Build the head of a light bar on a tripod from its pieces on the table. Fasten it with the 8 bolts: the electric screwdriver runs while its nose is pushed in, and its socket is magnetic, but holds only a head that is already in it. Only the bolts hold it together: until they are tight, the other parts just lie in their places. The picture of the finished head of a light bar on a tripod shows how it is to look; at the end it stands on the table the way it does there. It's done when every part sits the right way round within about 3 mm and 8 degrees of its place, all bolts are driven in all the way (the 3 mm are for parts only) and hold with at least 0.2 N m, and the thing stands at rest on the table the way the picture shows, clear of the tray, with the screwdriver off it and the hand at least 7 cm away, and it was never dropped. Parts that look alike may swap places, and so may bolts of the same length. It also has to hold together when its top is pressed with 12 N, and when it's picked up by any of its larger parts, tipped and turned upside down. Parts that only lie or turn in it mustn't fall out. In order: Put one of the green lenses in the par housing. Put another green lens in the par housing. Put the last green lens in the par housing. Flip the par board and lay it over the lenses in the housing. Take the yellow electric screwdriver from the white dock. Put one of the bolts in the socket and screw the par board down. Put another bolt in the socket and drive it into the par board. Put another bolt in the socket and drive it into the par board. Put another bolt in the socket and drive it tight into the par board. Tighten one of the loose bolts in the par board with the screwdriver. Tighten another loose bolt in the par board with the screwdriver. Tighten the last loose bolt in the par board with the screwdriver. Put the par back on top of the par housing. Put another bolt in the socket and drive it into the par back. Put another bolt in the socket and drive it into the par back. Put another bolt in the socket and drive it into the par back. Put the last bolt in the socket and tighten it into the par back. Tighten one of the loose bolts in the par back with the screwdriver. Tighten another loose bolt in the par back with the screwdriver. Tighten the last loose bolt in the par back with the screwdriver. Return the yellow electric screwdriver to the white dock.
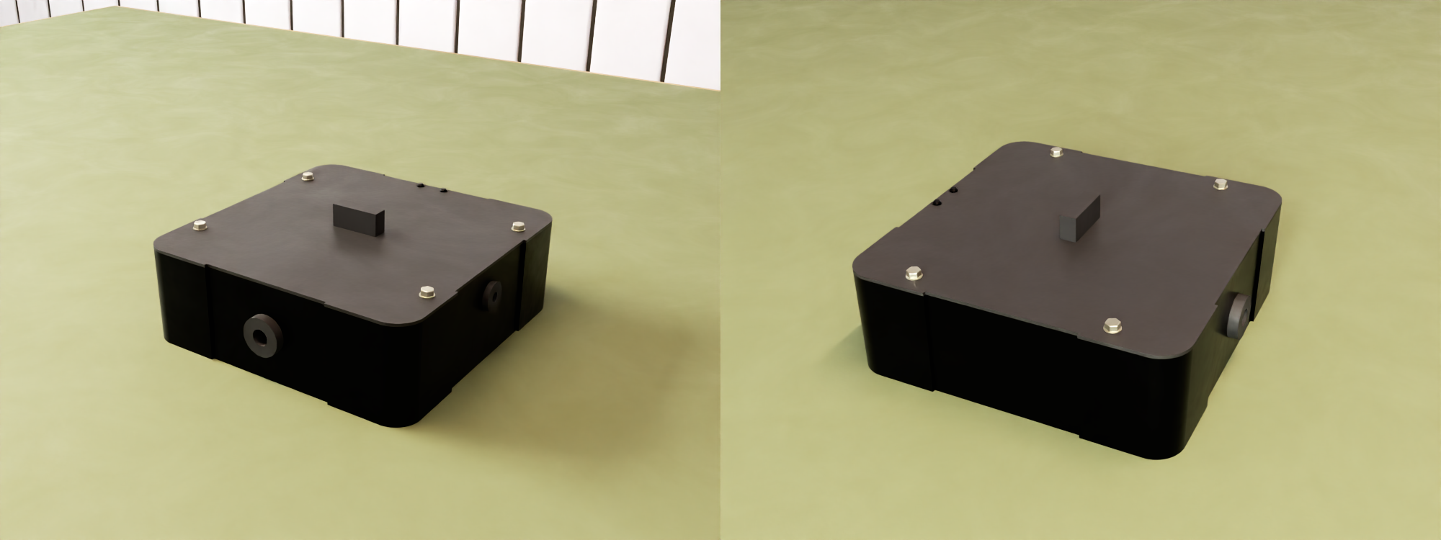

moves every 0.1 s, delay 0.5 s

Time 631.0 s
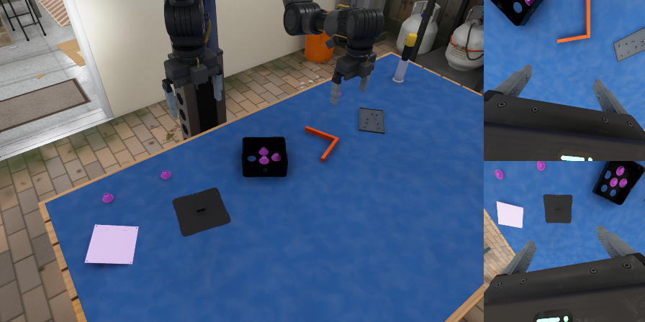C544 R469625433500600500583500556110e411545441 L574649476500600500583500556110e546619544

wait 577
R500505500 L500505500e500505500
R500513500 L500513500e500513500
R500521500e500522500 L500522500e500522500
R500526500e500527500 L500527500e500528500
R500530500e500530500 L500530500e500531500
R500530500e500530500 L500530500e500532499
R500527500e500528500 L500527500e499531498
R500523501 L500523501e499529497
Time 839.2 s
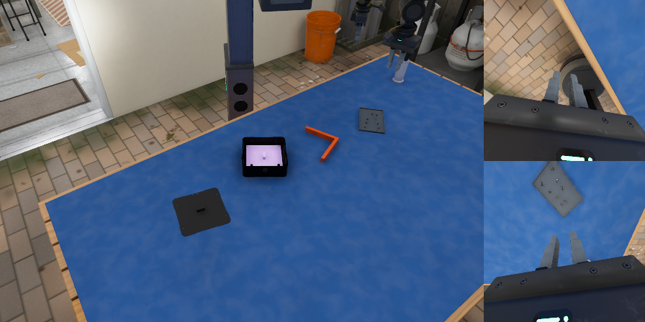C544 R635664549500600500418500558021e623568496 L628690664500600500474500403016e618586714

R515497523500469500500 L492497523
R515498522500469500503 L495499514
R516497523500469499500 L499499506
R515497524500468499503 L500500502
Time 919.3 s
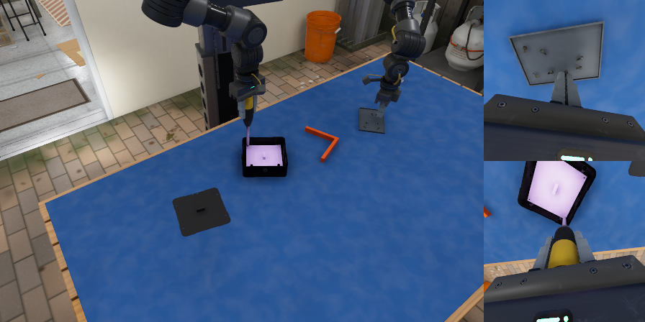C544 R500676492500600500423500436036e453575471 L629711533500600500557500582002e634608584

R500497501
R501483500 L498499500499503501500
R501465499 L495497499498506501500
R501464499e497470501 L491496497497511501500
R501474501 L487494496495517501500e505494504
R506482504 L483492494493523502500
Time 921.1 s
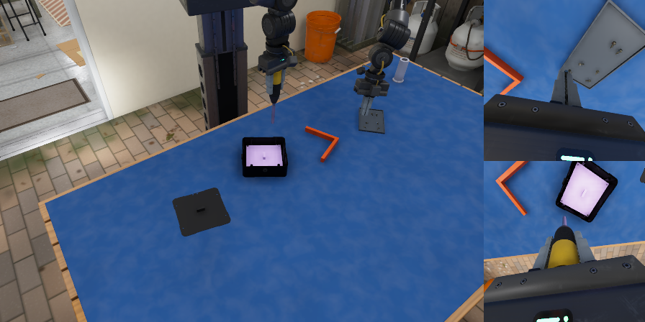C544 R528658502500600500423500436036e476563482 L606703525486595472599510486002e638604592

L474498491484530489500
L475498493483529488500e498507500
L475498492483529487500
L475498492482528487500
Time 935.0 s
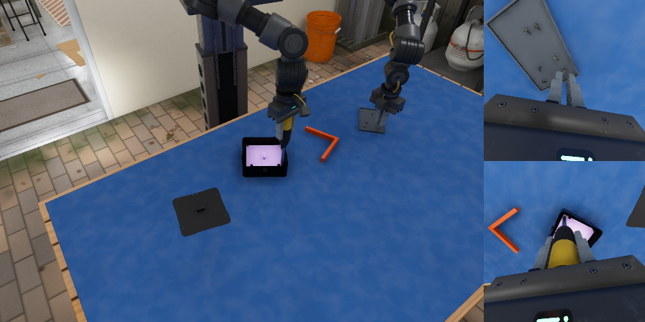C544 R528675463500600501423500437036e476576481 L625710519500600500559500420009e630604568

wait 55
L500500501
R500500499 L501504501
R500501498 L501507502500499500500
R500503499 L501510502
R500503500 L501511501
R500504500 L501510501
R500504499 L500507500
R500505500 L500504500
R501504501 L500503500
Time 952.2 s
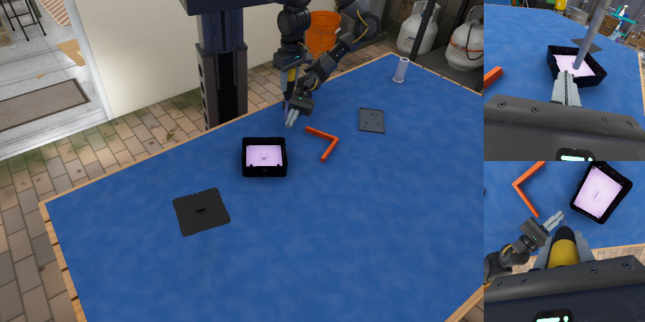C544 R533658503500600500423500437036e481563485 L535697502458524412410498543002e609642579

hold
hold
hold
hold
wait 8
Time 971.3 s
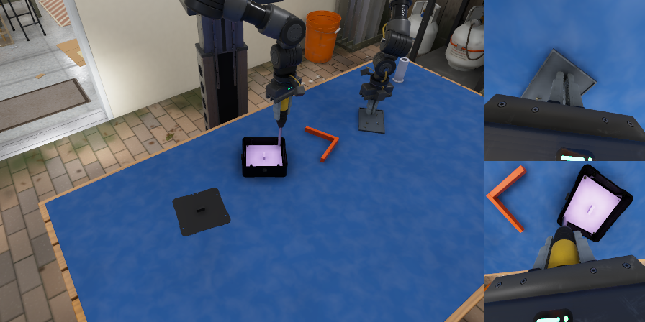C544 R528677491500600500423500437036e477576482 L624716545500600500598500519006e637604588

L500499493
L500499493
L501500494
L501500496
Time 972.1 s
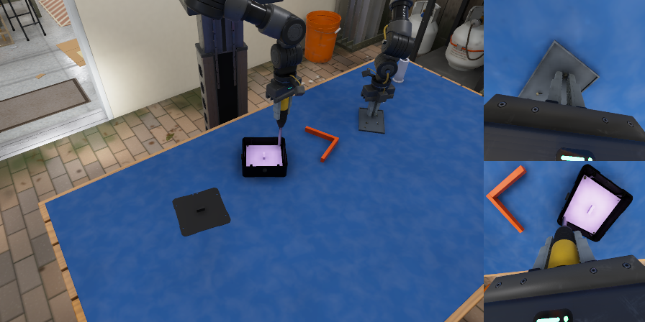C544 R528677491500600500423500437036e477576482 L624716541500600500598500519010e636605585

hold
R499500500
hold
R499501500
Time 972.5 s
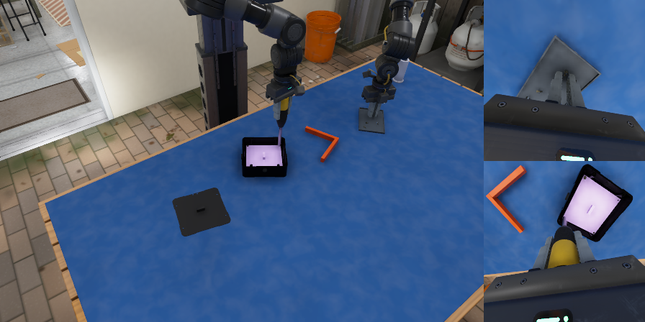C544 R528677492500600500423500437036e477576482 L624716540500600500598500519010e636605585

hold
R500502500
hold
hold
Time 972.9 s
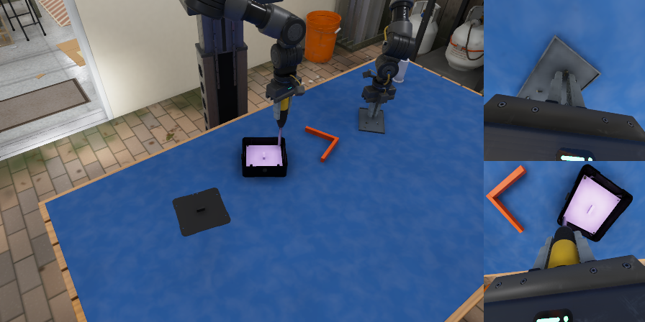C544 R528677492500600499423500437036e477576482 L624716540500600500598500519010e636605585

hold
hold
hold
hold
hold
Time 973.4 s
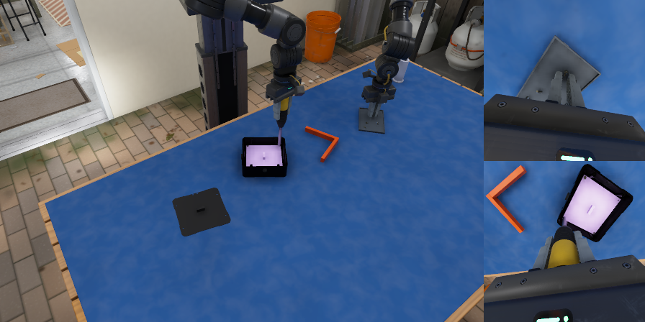C544 R528678492500600499423500437036e477576482 L624716540500600500598500519010e636605585

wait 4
R499504500 L500501500
R499505500 L500501500501500501500
hold
hold
L500501500500500500490
hold
hold
hold
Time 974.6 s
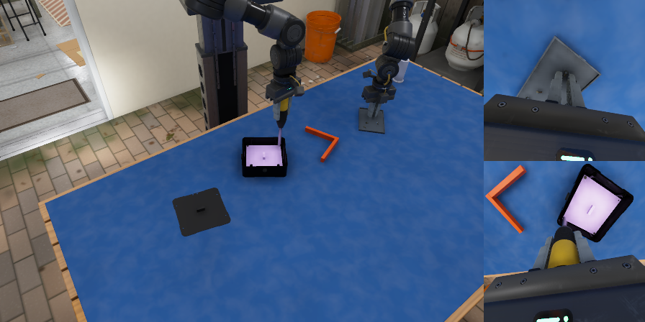C544 R528678492500600499423500437036e477577482 L624716541499600500598501519010e635605584

hold
hold
hold
hold
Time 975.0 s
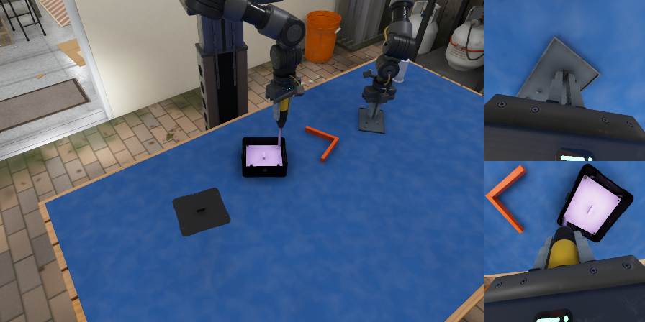C544 R528678492500600499423500437036e477577482 L624716541499600500598501519001e636605584

hold
hold
hold
hold
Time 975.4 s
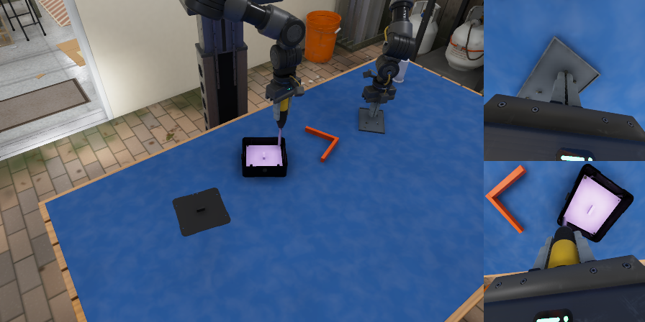C544 R528678492500600499423500437036e477577482 L624716541499600500598501519002e636605584

hold
R500502500
R500500500
hold
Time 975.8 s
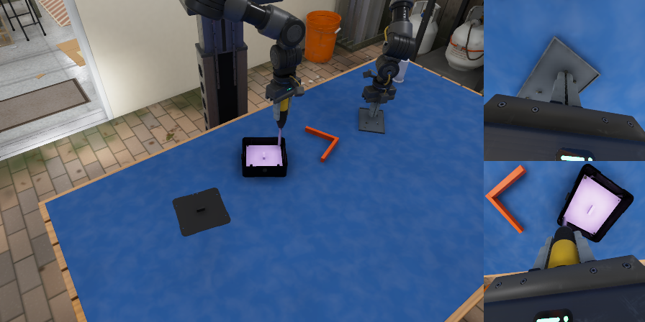C544 R528678492500600499423500437036e477577482 L624716541499600500598501519002e636605584

hold
R499501500
hold
hold
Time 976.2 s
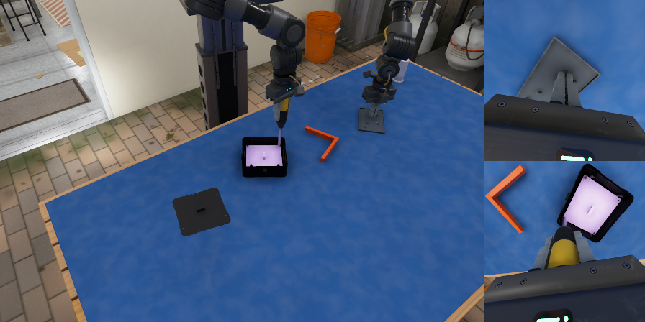C544 R528678492500600499423500437036e477577482 L624716541499600500598501519002e636605584

R500500499 L499500499
R500497499 L499496499
R500493500 L499491499
R500492500 L500487500e504490501
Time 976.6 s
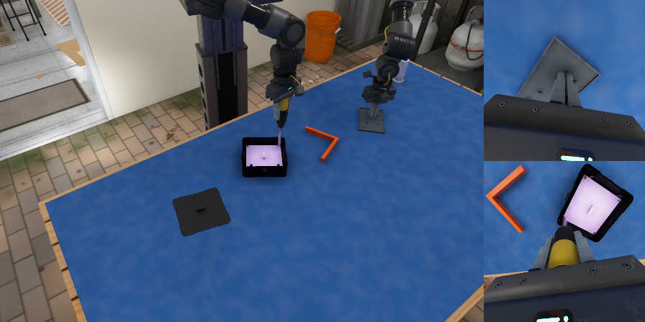C544 R528678492500600499423500437036e477576482 L624716541499600500598501519002e636605584

L500487501
L500491501
hold
L500500500
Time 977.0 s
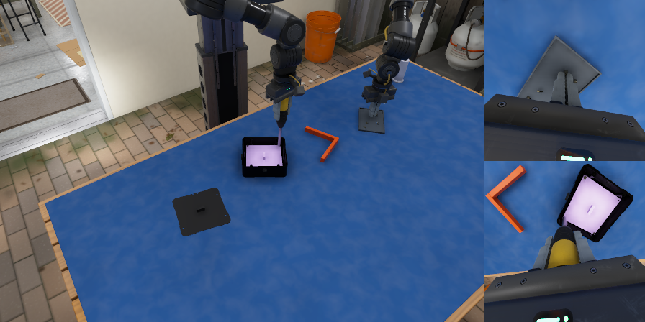C544 R528677491500600500423500437036e476576482 L624715540499600500598501519002e636604585

hold
hold
hold
hold
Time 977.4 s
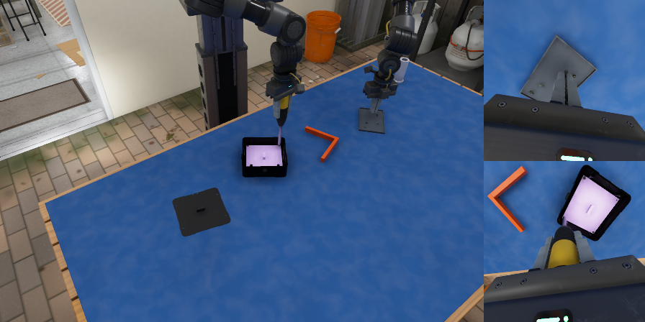C544 R528676491500600499423500437036e476575482 L624711540499600500598501519002e637601585

hold
hold
hold
R499493501 L499499500499501500500
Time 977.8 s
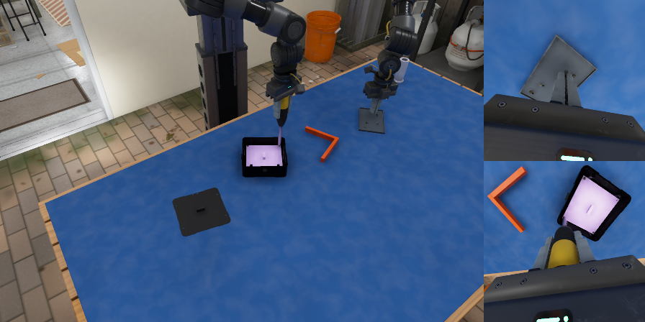C544 R528676491500600499423500437036e476575482 L624711540499600500598501519002e637601585

R499476501 L496498499499504500500
R499463501 L493497498498507500500
R499468500 L489495496495513501500
R500479502 L485492494493519502500
R504483507 L479490491491525503500
R507482513 L475489488489530502500
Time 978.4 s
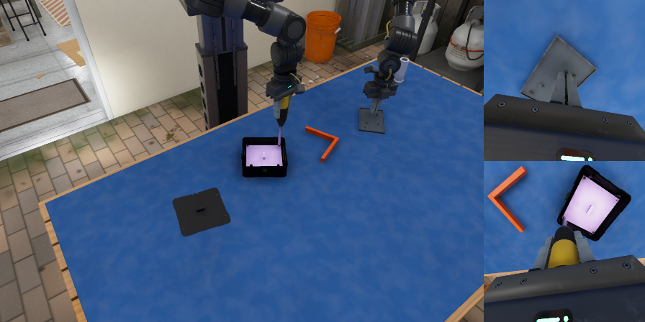C544 R528674492500600499423500437036e476572481 L624711540499600500598501518002e637601585

R509486521 L473489488487532501500
R510491525501500500500 L471490487486533500500e502496507
R509495521 L471491487486533498500
R506497514 L473493487485532497500
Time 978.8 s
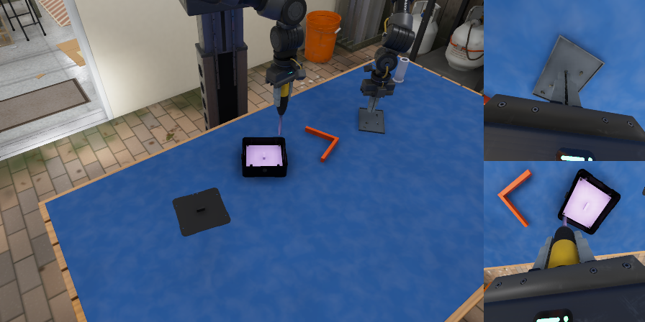C544 R528663492500600499423500437036e475565481 L619708538496600493600503496002e638600588

L472496487485531496500
R500499502 L471497486484531494500
L470497487483531493500
L471497488482531492500
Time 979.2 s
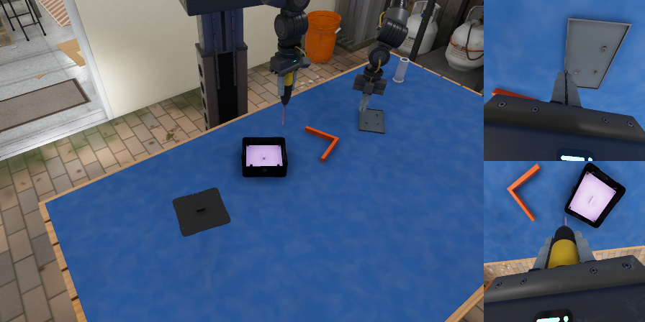C544 R532658501500600500423500437036e479563484 L606704532488596476584497446002e639598591

L472498489482530491500e497509500
L472499489482529490500
L472499488481528489500
L471499488480527487500
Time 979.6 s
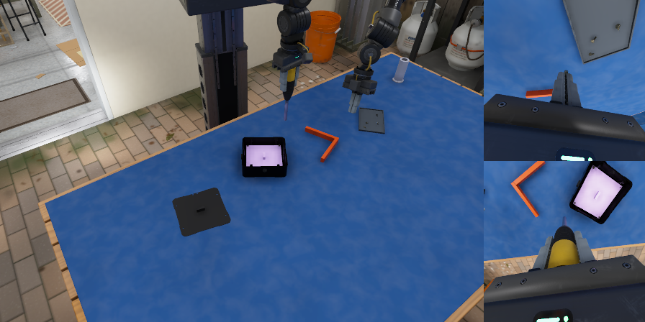C544 R533658503500600500423500437036e480563485 L594702527482591462551476418002e638601593

L471498488480527486500
L472498488480525485500
L472498488479524485500e491518492
L472497488478524484500
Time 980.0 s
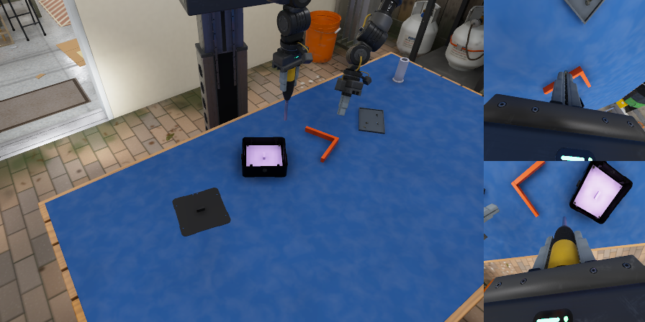C544 R533658503500600500423500437036e480563485 L584702522476583450515453413002e637606592

L472496488478523482500
L471497488478521481500
L472498489478520481500
L473497489477519480500
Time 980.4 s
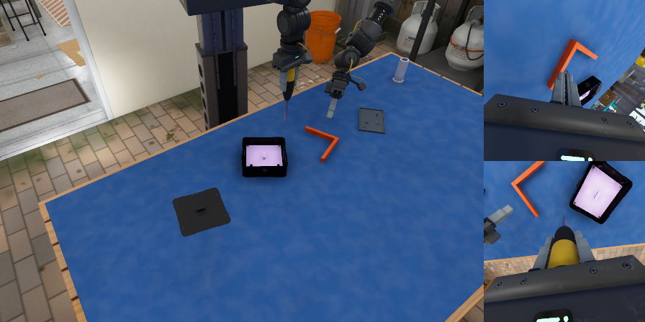C544 R533658503500600500423500437036e480563485 L571701517470571436468429437002e633613590

L473496489476518479500
L473497489477516478500e481522488
L473497489477515478500
L472497488476514478500
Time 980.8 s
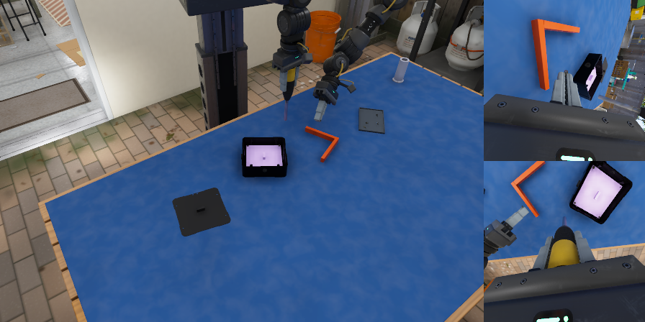C544 R533658503500600500423500437036e480563485 L561700512466560427439427470002e628622587

L472498490476512477500
L474497491477510478500
L478497493481508481500
L483498494485506485500e484511490
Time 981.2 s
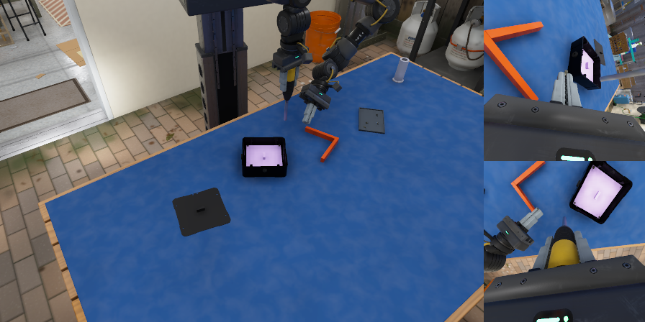C544 R533658503500600500423500437036e480563485 L550699507462545419416447510002e621631582

L489499496490504490500
L493499497493502494500
L497499499497501497500
hold
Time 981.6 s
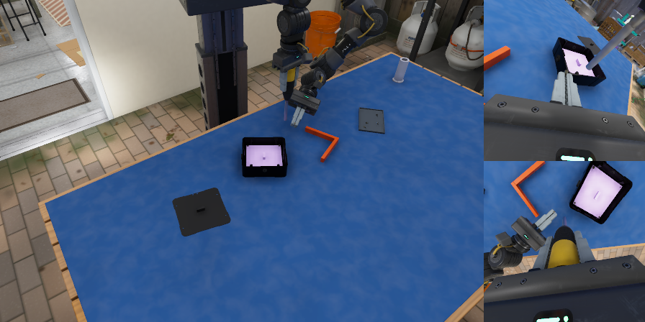C544 R533658503500600500423500437036e480563485 L538697503459528413409486538002e611640579

hold
hold
hold
hold
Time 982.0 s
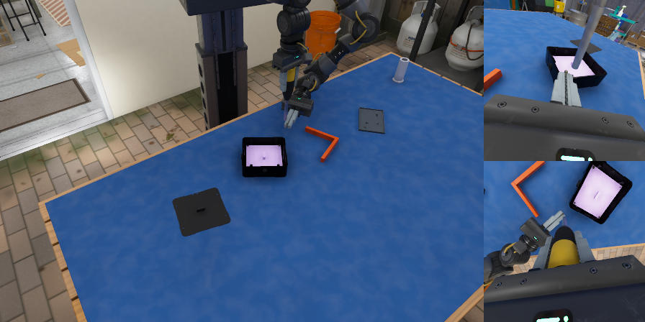C544 R533658503500600500423500437036e480563485 L534697502458523412410500543002e608642577

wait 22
R500499499
R501500497501500499500
R501501495502500498500
R501502494503500498500
R501504493503500498500
R501505496502500499500 L500499500
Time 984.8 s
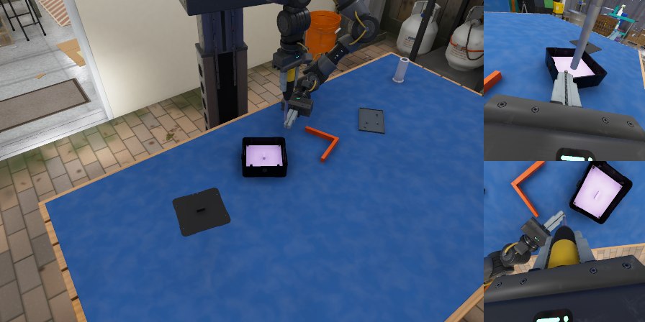C544 R533658503500600500423500437036e480563485 L534697502458523412410500543002e608642577

R501505499
R501504501
R500503501
R499504500
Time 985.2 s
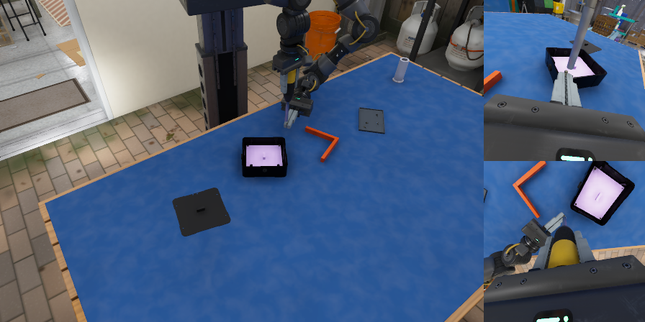C544 R533659500503600504423504437036e478565483 L534697502458523412410500543002e608642577

R498504499501500499500
R497505495504500498500
R496505493506500497500
R496504492507500496500 L499498500
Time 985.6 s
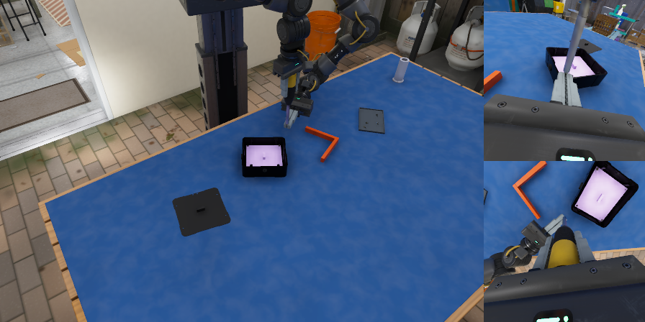C544 R534661500503600504423505437036e478566483 L535697502458524412410500543002e608642577

R496504492507500496500
R496504492507500496500
R497503494506500496500
hold
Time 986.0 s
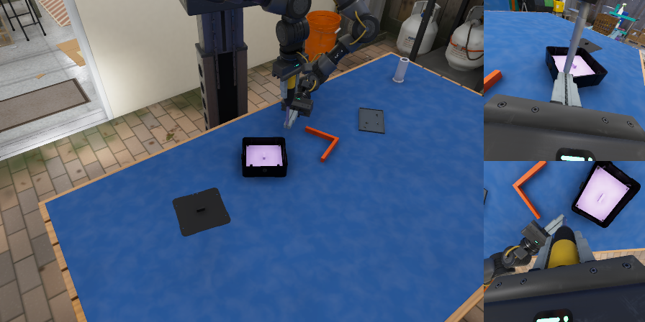C544 R533662499504600508423509437036e474568481 L534698502458524412410500543002e608641576

R500501499
R500498500
R500497500
R500498500500500500500
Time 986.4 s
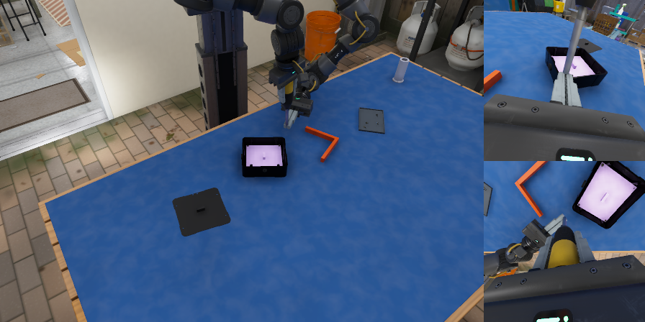C544 R531663495509598519424519438036e468571477 L534697502458524412410500543001e608642576

hold
hold
hold
hold
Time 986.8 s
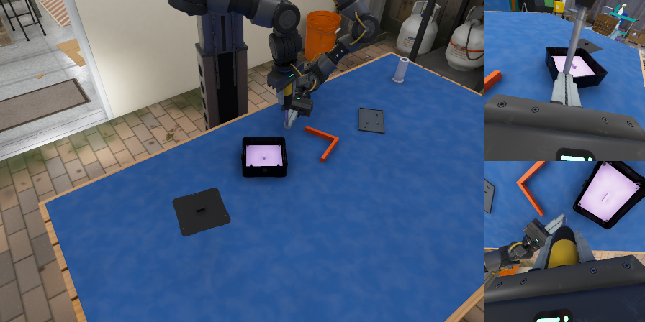C544 R531663495511597521424521438036e467571476 L534697501458523412410500543001e608642576

hold
hold
hold
hold
R500499500
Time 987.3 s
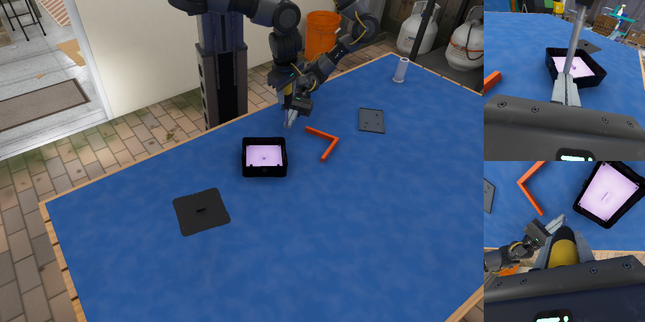C544 R531663494510597521424521438036e467571476 L534697502458523412410500543001e608642576

hold
hold
L500500500500500500514
L500500500500500500509
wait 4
R500498500 L500500502
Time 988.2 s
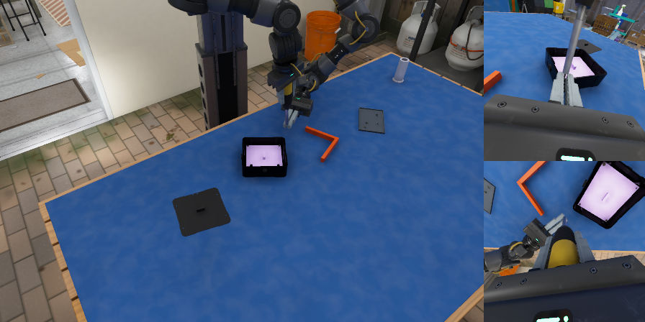C544 R531663494511597521424521438036e467571476 L534697501458523412410500543015e608642576

R500496500 L501499504
R499493499e499492500 L502498507
R498491499 L504496511
R496489496 L503496512
R494488493499500500500 L500497509500498500500
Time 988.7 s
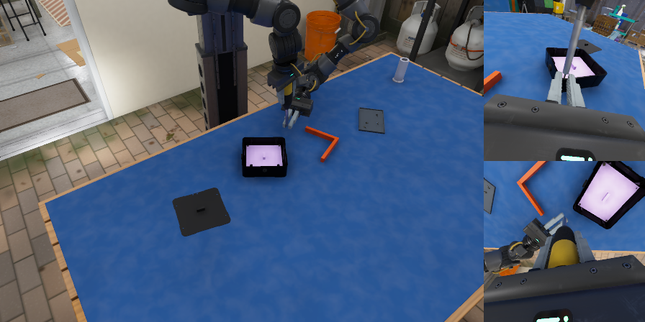C544 R531663494510597521424521438036e467571476 L534697502458523412410500543010e608642577

R488490488498500501500 L491499502500496500503
R482493483497500502500 L481500493500495500500
R479495480496500502500 L472501484500493500494
R478496478495500502500 L467503478500491500500e462522485
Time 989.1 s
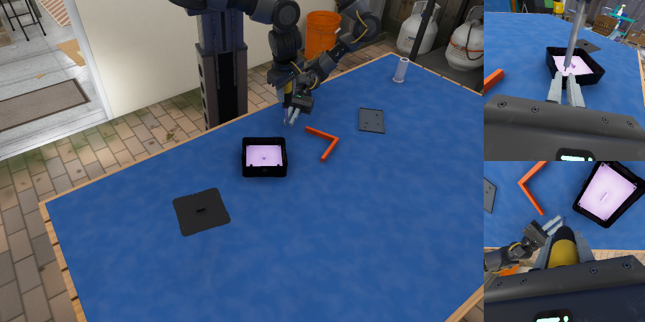C544 R531660494510597521424521438036e466568476 L536696505458523412410500543010e610641579

R478497479495500502500 L466504477500491500490
R477497478495500503500 L467505479500492500500
R476498479495500503500 L472507483500493500500
R477498479495500502500 L480509489500494500500
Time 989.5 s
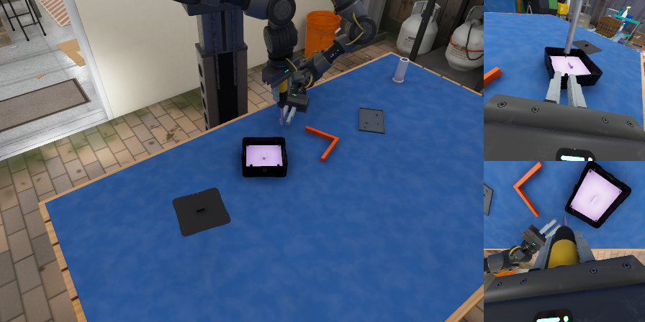C544 R524657487508598517424517438036e461564474 L529696503465523409407500536009e603646578

R477498478495500502500 L488510493
R477497478495500503500 L494510497500498500500
R480500480496500502500 L499508499
R483504483496500502500 L501507501
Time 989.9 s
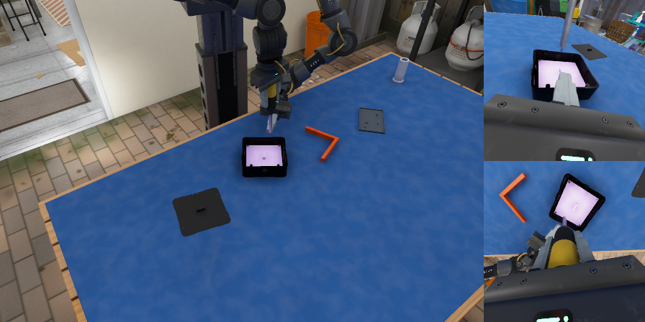C544 R515656478505599509423510437036e455561473 L516698494475523406403500525000e586655573

R486511487e494503498 L501506501
R490517491498500501500 L500506500
R493523493 L500508500
R497526494 L501509500
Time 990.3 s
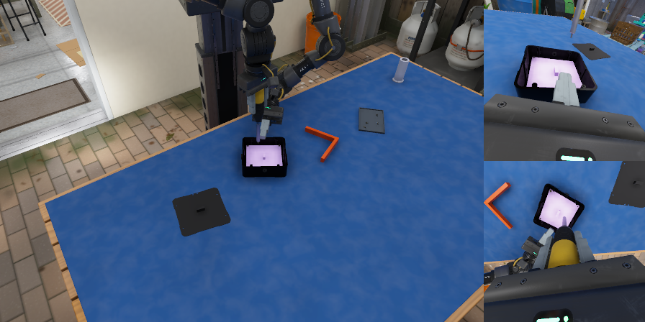C544 R505656469502600503423503436036e449559471 L512702492479523405402500522000e579658573

R497525495
R498523496
R498518497
R498513498
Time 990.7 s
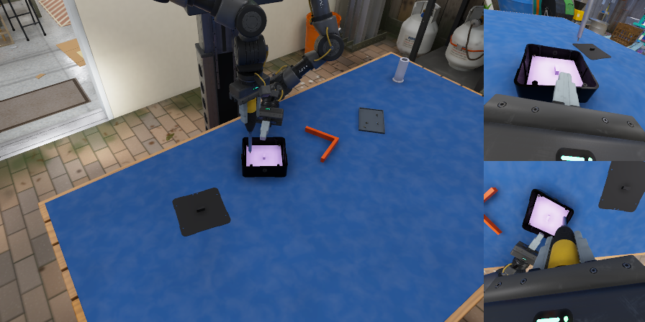C544 R501663465500600500423500436036e448563470 L513703492479521405402500521000e578658574

R499506498
hold
hold
hold
